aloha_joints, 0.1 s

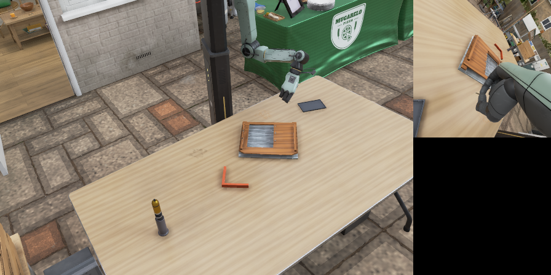R joints 51 -1 101 -39 -103 64, 208 -354 105, -19 19 -96, -62 -78 -3, 0, tips 23 47 128, 25 63 131, 8 52 86, -14 48 77. Torso joints 766. Base. Camera -551 -2036 1331, 12 77 -63, 97 -23 -10
[0.893, -0.018, 1.763, -0.676, -1.793, 1.119, 0.00, 0.023, 0.047, 0.128, 0.025, 0.063, 0.131, 0.008, 0.052, 0.086, -0.014, 0.048, 0.077, 0.766, 0.000, 0.000, 0.000]

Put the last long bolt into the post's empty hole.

[0.987, -0.022, 1.752, -0.731, -1.769, 0.915, 0.00, 0.022, 0.048, 0.128, 0.025, 0.061, 0.130, 0.008, 0.052, 0.086, -0.014, 0.049, 0.076, 0.766, 0.000, 0.000, 0.000]
